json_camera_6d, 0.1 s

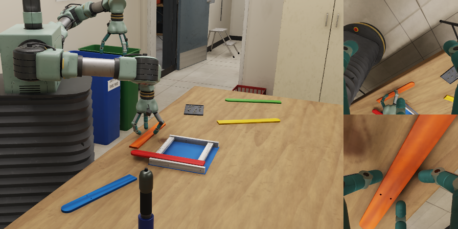R -107 70 1693, -3 94 34, -93 -15 34, 60, tips 0 -38 140, 33 19 140, -33 19 140. L -264 -307 1930, -3 94 34, 46 -29 84, 140, tips 0 78 147, 68 -39 147, -68 -39 147. Base. Camera 1421, 2 -94 -34
{"right": {"position": [-0.107, 0.070, 1.693], "rotation": [-0.372, 0.305, -0.877, -0.928, -0.152, 0.341], "gripper": 0.060, "thumb": [0.000, -0.038, 0.140], "index": [0.033, 0.019, 0.140], "middle": [-0.033, 0.019, 0.140]}, "left": {"position": [-0.264, -0.307, 1.930], "rotation": [-0.888, -0.182, 0.422, 0.459, -0.291, 0.839], "gripper": 0.140, "thumb": [0.000, 0.078, 0.147], "index": [0.068, -0.039, 0.147], "middle": [-0.068, -0.039, 0.147]}, "base": [0.000, 0.000, 0.000]}

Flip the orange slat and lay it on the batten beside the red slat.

{"right": {"position": [-0.108, 0.079, 1.696], "rotation": [-0.371, 0.302, -0.878, -0.928, -0.152, 0.340], "gripper": 0.061, "thumb": [0.000, -0.039, 0.140], "index": [0.033, 0.019, 0.140], "middle": [-0.033, 0.019, 0.140]}, "left": {"position": [-0.264, -0.307, 1.930], "rotation": [-0.888, -0.182, 0.422, 0.459, -0.291, 0.839], "gripper": 0.140, "thumb": [0.000, 0.078, 0.146], "index": [0.068, -0.039, 0.147], "middle": [-0.068, -0.039, 0.147]}, "base": [0.000, 0.000, 0.000]}
